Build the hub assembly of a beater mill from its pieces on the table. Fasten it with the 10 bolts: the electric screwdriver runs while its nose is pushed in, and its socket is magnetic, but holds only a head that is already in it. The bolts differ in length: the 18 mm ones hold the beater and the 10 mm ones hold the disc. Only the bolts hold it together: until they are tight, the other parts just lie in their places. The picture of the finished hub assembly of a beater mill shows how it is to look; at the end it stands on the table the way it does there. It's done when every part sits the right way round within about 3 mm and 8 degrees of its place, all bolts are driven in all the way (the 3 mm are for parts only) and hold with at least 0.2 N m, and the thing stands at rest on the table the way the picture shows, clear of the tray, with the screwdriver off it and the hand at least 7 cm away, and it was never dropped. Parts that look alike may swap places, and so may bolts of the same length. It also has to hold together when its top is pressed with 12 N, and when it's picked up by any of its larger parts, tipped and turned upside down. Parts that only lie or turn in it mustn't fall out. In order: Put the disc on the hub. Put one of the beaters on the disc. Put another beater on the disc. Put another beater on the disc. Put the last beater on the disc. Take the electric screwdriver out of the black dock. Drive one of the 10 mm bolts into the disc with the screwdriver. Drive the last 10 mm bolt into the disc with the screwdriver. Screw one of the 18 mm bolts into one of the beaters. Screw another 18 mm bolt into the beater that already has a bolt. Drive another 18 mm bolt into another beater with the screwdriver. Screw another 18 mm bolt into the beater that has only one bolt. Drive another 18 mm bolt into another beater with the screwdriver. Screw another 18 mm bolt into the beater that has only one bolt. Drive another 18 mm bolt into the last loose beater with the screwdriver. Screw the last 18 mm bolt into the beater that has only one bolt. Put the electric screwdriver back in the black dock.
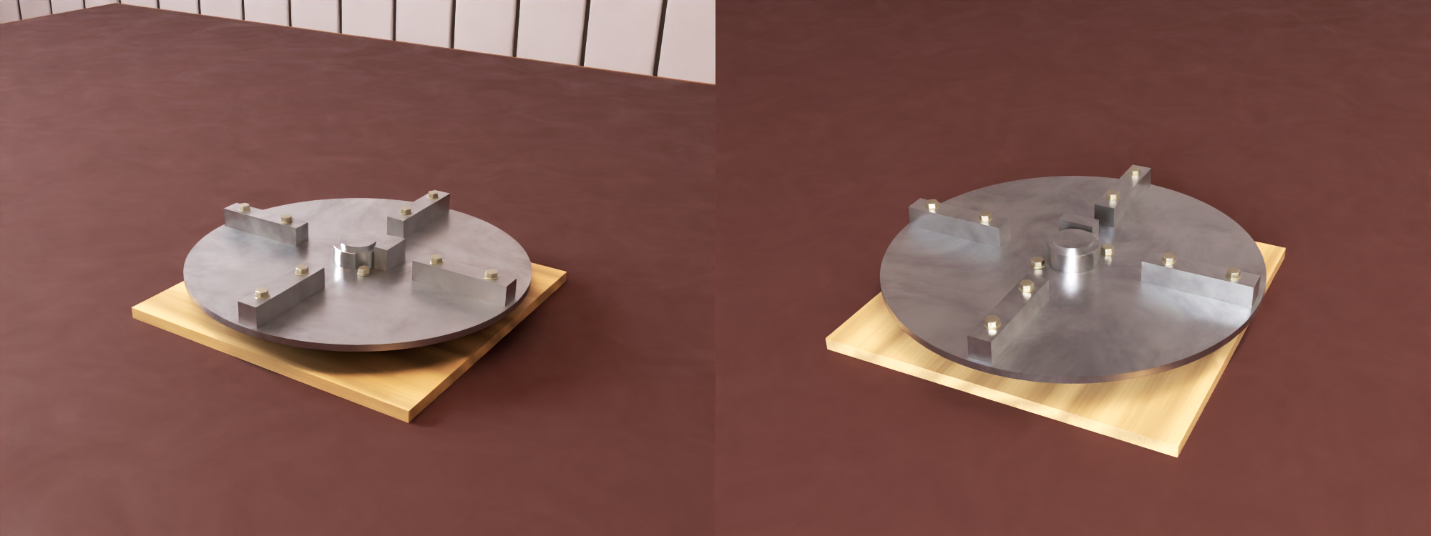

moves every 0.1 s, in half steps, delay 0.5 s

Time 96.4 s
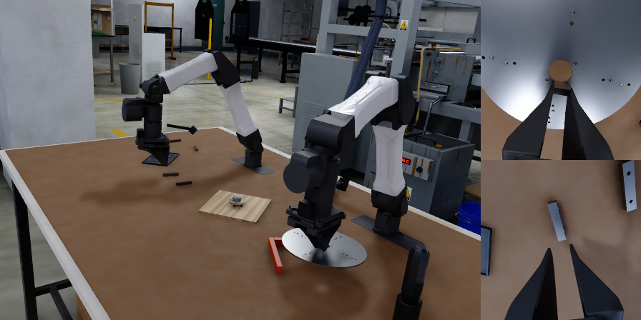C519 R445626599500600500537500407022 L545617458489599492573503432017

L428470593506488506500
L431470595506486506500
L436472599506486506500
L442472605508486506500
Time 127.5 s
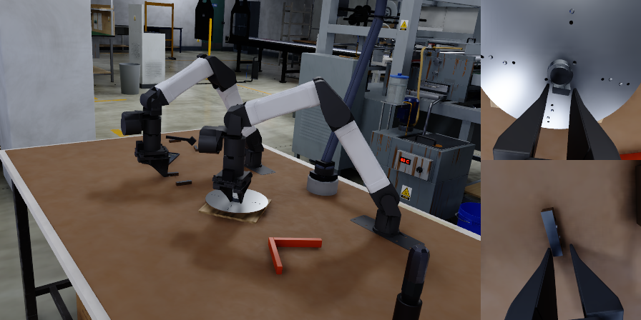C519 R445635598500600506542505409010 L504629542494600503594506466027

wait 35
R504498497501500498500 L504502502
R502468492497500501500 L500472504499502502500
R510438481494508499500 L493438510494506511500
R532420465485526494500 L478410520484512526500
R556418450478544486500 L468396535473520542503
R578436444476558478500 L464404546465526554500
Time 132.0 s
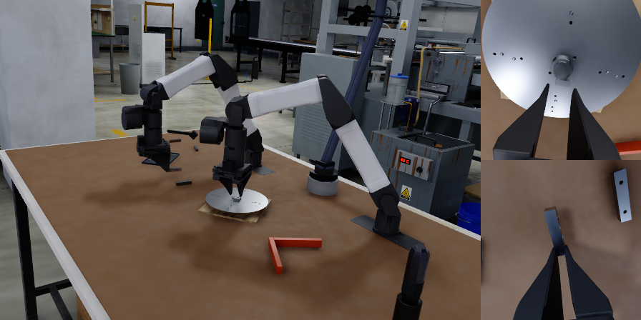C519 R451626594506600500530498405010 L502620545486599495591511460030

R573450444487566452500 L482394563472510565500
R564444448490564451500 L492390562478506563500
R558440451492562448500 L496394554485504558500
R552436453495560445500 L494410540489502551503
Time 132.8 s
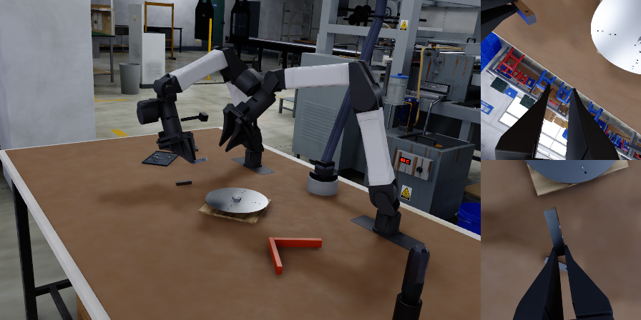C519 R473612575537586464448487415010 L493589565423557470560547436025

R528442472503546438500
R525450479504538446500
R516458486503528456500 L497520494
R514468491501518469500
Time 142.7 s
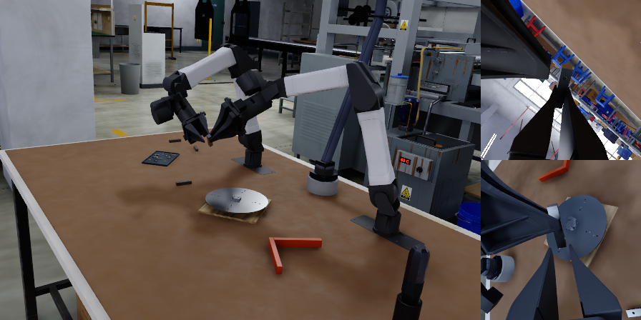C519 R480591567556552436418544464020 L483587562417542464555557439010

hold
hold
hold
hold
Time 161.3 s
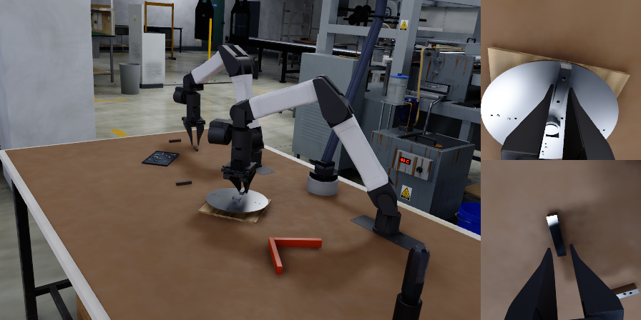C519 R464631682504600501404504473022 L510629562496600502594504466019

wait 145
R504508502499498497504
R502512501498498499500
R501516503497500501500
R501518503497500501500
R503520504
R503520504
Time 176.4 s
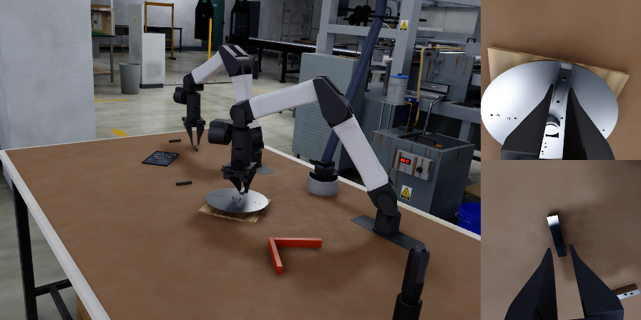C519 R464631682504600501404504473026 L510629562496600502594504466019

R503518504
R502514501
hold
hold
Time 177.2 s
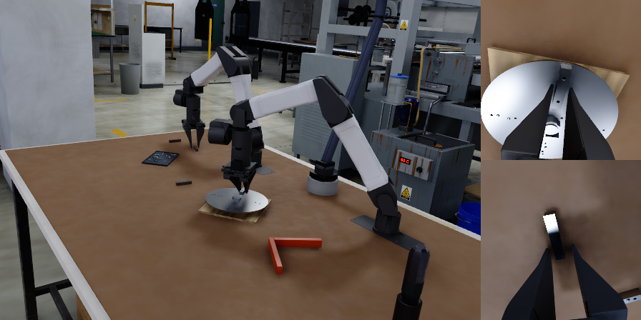C519 R463635684503600500404503472026 L510629562496600502594504466019

hold
hold
hold
hold
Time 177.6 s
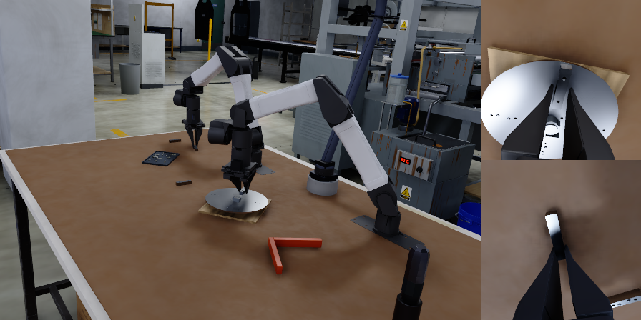C519 R464635684503600500404503472011 L510629562496600502594504466019

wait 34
R499494497497500501500 L506494497499500497500
R492466494500498504500 L499460497502500501500
R477440483502492510500 L489426499505508512500
R451422465503484520500 L478396499508522527500
R426424440505474530500 L471388498511536542505
R414444418503468533500 L472400494509548550500
R415462405500464534500 L471416491506554557500
R416472398499462536500 L474430489500556559500
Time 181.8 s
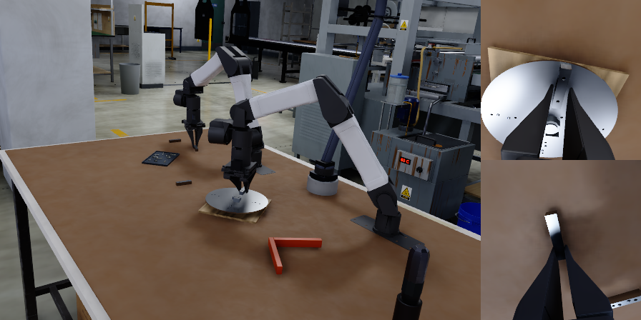C519 R464633683504600499404503471011 L511627562497600502594503466019

R427474391495462536500 L477434488495554561500
R438472383493462535500 L478430486491554563500
R447470379491462534500 L480424482487552568500
R456466374492460532500 L479418480481548569503
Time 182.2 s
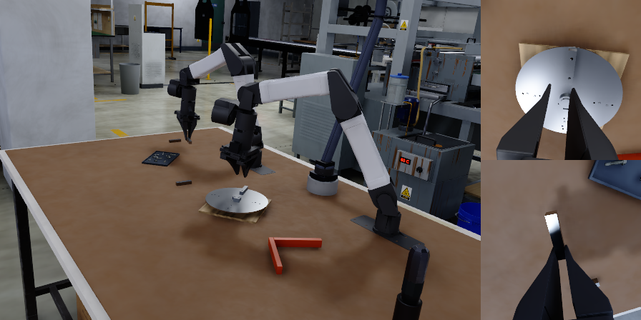C519 R452623673490599501410491457011 L506611562475596510581526448024

R466464373490460531500 L480416478478544570500
R473462368488460530500 L483414477474542570497
R480462367486460531500 L484422478474536566500
R489462367484460530500 L479440484477526556500
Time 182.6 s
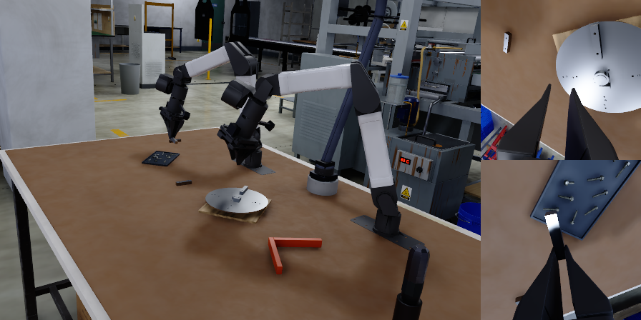C519 R439620655470595495426473439011 L501600560448583520547547425024

R497462369483460527500 L472460494483518541500
R506458370483458527500 L467478503490510524500
R515456370481458526500 L470490502
R525456373481458526500 L478502502498502504500
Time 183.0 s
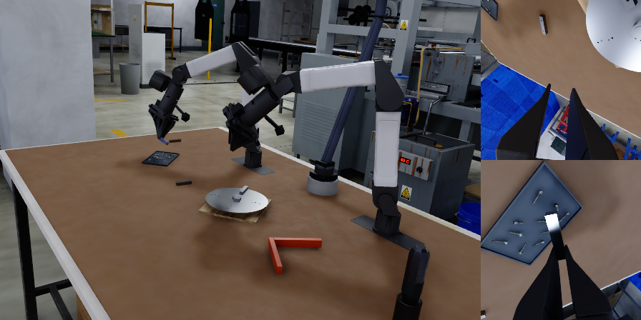C519 R433615634457589481448459425011 L498586556424560527505546412024

R535456376481458524500
R545456377479458523500 L490496502501502503500
R556456378480458521500
R568454382480458521500
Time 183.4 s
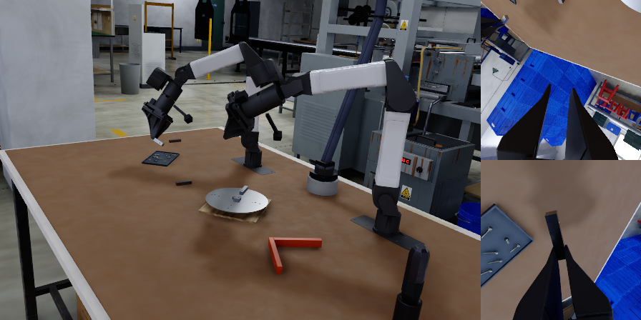C519 R432609613451579463474447419011 L493579555415544530487537408024

R577450385478456520500
R583446390476456519500
R589446398476456519500
R594450405477456517500
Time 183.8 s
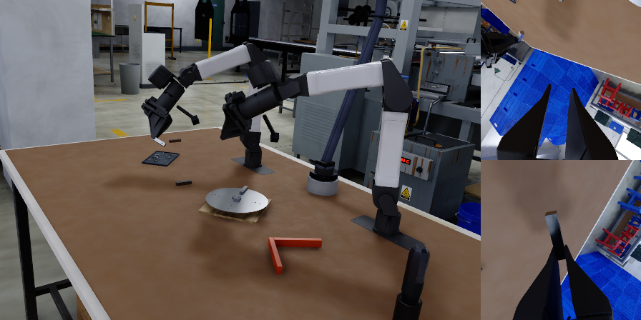C519 R437603592453568444501437422011 L492581555416545530487537408024

R601452413477456517500
R608450421476456515500
R604450433477458513500
R593456445480464512500
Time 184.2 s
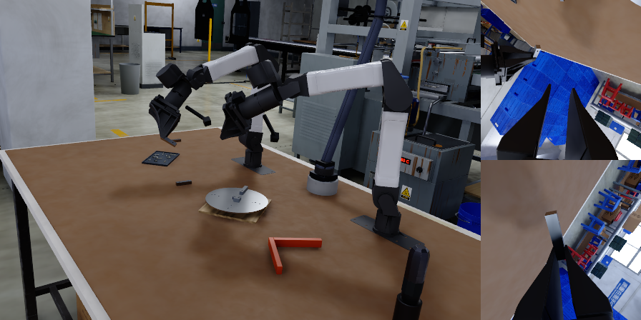C519 R449596573462556426527431433011 L492581556416545530487537408024

R574466460484472509500
R554476475487480507500
R536482483491486504500
R521486491
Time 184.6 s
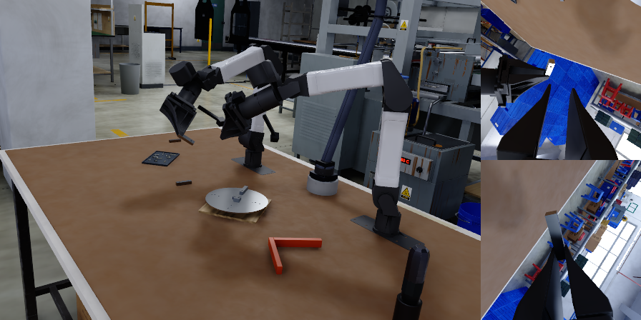C519 R466589559478544413548427451011 L492581556416545530487537408024

hold
R508488498495496502500
hold
hold
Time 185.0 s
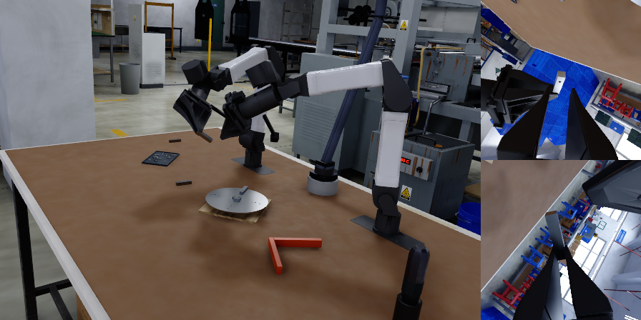C519 R477585552490537408558427464011 L492581556416545530487537408024

hold
hold
hold
hold
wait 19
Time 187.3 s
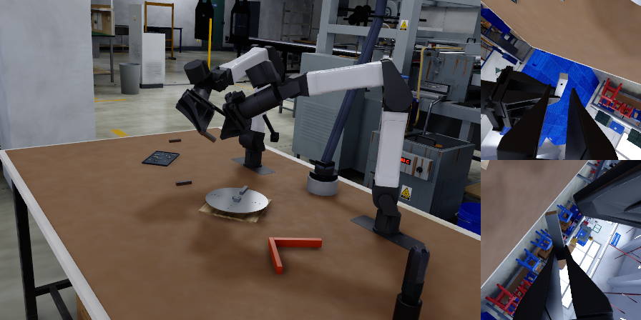C519 R478584552491536407559427466011 L492580556416544530487537408024

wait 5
L491494500501500503503
L489496499501504498500
L485502494501508489500
L480504496501510489494
L476504498
L477506501
L479506500
L487508500
L491504500
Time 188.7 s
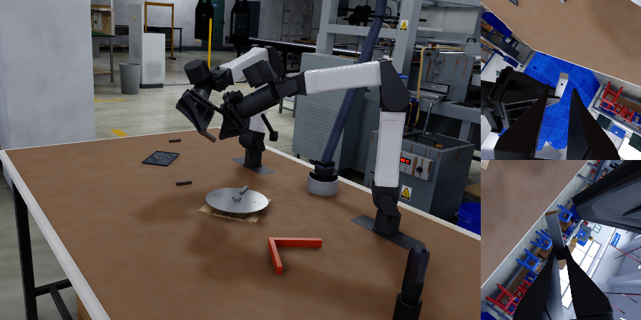C519 R478584552491536407559427466011 L490581555418547533485538409021

L494500499500502500500
hold
hold
L494500499
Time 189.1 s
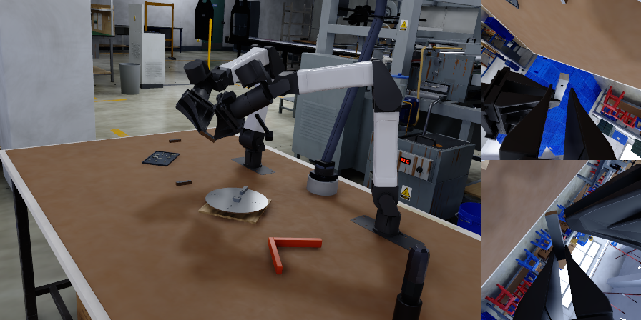C519 R478584552491536407559427466011 L488582556419548534484539409021

hold
hold
hold
hold
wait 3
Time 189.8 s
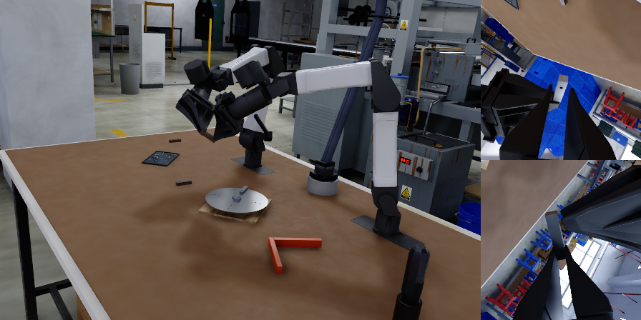C519 R478584552492536407559427466011 L487582556420548535484539409021

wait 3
L496500500
L498504504498502499500
L498510508496502498500
L497512505496502495500
L495512504
L495508504
hold
hold
L497500505498500499479
hold
hold
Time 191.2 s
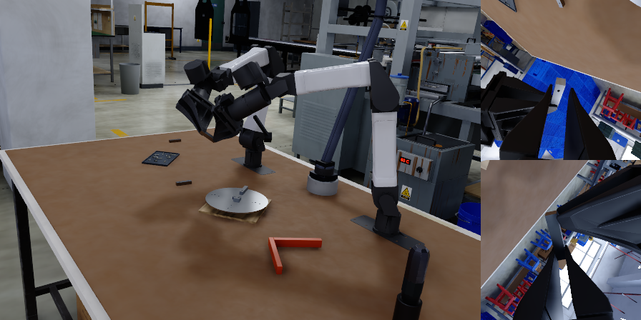C519 R478584552492536407559427466011 L487584556421550534484538409021

hold
hold
hold
hold
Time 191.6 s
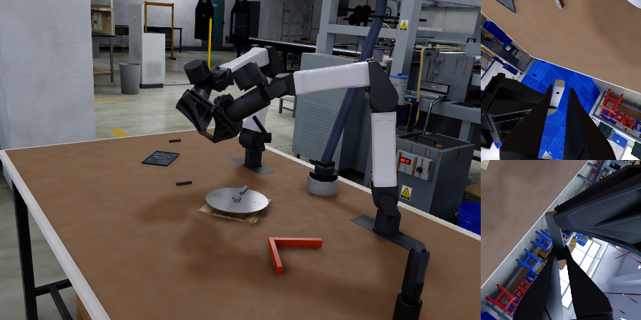C519 R478584552492536407559427466011 L487584557421550535484538409010

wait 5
R505490498
R505492498
R507494499497498501514
R507494499497498501510
hold
hold
R506496501
R505498512500498500500
R507500524501498498500
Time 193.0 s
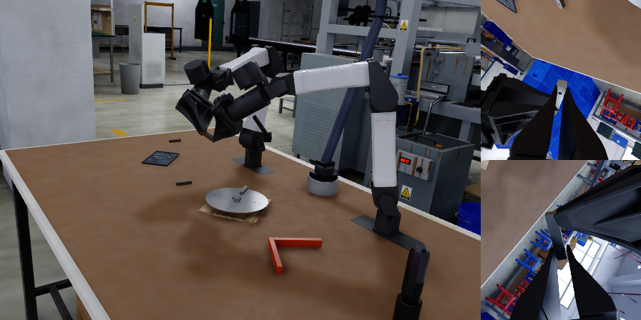C519 R478584552492536407559427466021 L487584557421550534484538409009

R508496536502498496500
R505490546
R502480551500500500500
R503472554498500504500
R503476540
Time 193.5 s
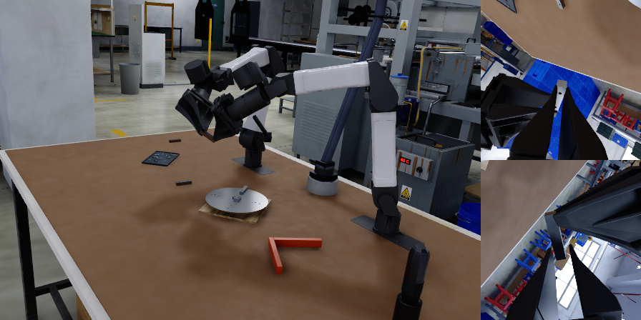C519 R478584553492536407559427466021 L487584557421550534484538409009

R504482522
hold
hold
hold
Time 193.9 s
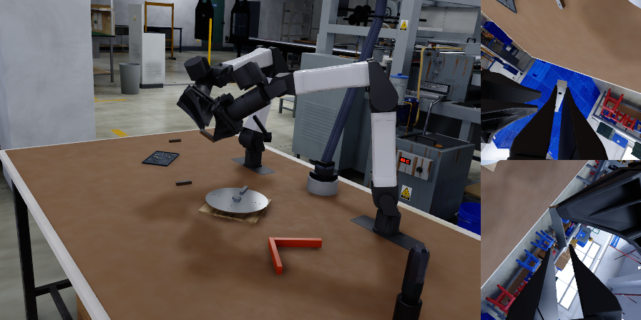C519 R478581560492536407559427466021 L487584557421550534484538409009

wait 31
R498490504 L497504501
R482498508503504504500 L509512496495502497500
R461508513510508507500 L526526489489504492500
R430518526517516511500 L548550482480510482500
R401526540522520514500 L569570473473514474500
R388532553528524515500 L580576470469518470500
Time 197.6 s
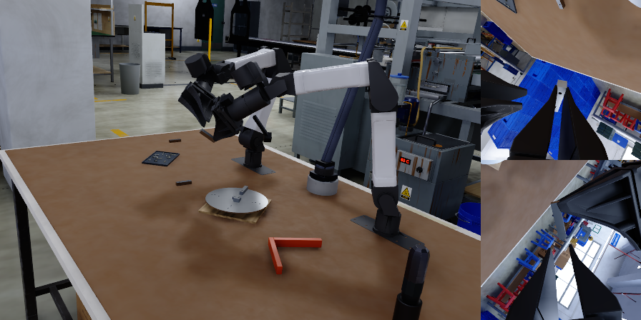C519 R479580563491537407559427466021 L487584557421550534484538409009

R385534559531524514500 L585574468469520470500
R390532566531522514500 L588570463469520470500
R392532574532520512500 L593570461470522468500
R399532582533518511500 L595566458470524466500
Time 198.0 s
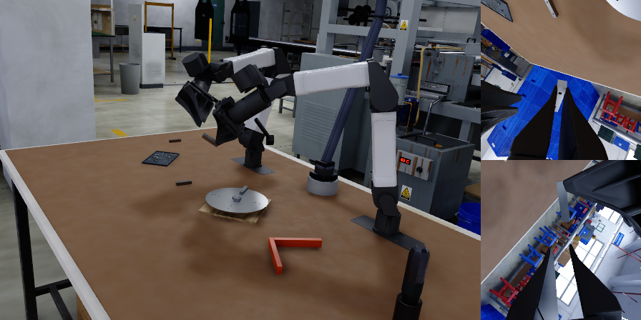C519 R471582566485541410560432458021 L491590555426558533484532407009

R406532588534518509500 L598564457473526465500
R415534595535516507500 L590562464477524467500
R421536601534514504500 L574560472483518473500
R428536609535512503500 L545550479489512483500
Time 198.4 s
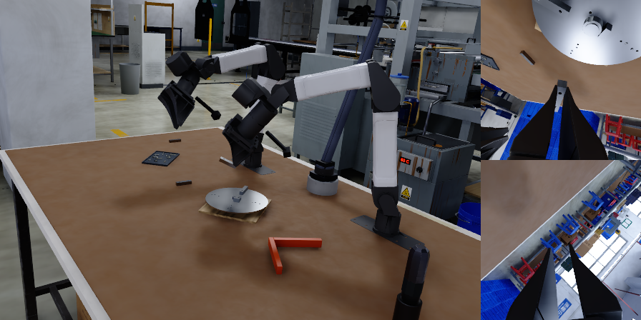C519 R453588576469554421558445440021 L506604550443577528478519404009

R431534617534512500500 L521540486
R439532619535510498500 L506528492
R446532618534508496500
R456532621533506493500
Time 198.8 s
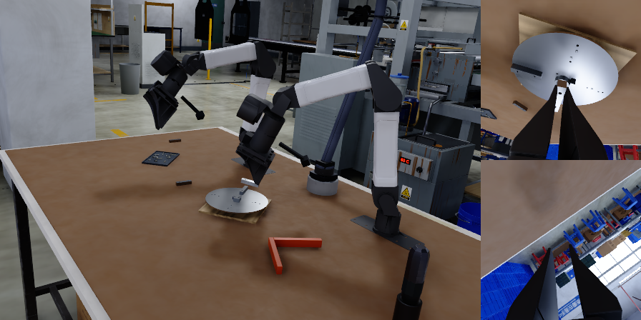C519 R438593591459566436554462425021 L521616544464591523467510406009

R462532627532506490500
R467532630531504489500
R471532632532504487504 L500510496
R479532634530502486500
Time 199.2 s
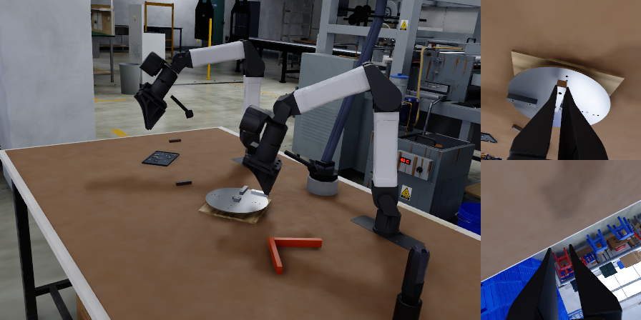C519 R427599610456577453549477416021 L525621542469593521464510407009

R490528633529500484500
R502528632526500480500 L500508496497500501500
R509528632525498479497
R513530632523498478500
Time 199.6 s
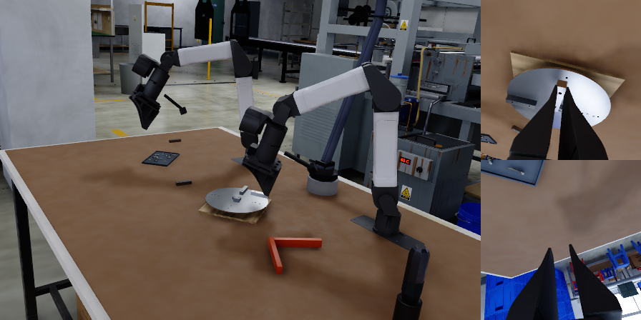C519 R421604630459586469546491412021 L525621542470593521464509407009

R519528630521496477500
R526526630520494475500
R535524630517494473500
R544522626515492472500
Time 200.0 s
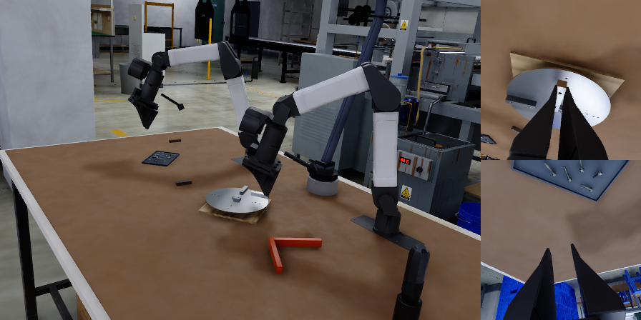C519 R420609652467593484546501411025 L525622542470593521464509407009

R550524622512492473500
R553540610511492472500
R549562594506492472500
R540574569503494477500
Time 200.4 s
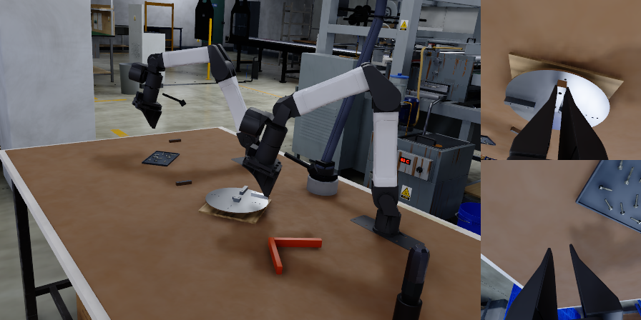C519 R424613674480598495548506413022 L525622542470593521464509407009

R526574545
R516564525
R514554512
R511540506
